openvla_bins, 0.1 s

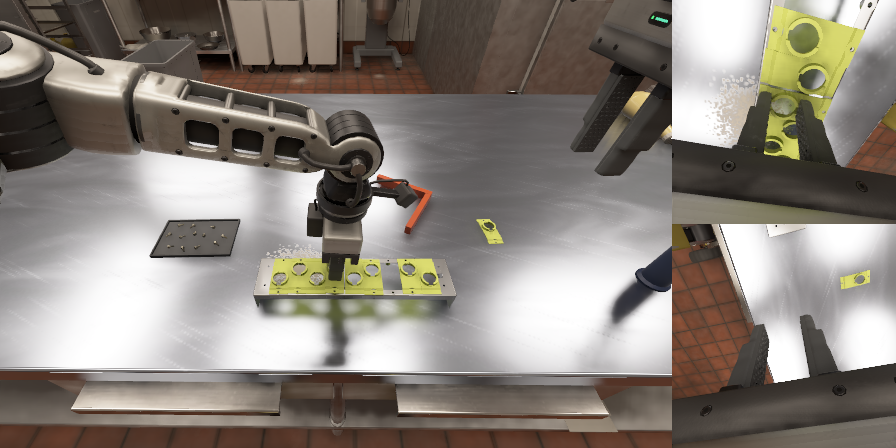R 257 -71 288, 0 71 71, -1 -71 71, 31. L -1 64 468, -8 70 71, 0 71 -71, 25. Base. Head 0 45. Camera 436, 0 -71 -71

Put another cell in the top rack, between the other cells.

128 128 128 128 128 128 72 128 129 128 128 128 128 45 128 128 128 128 128
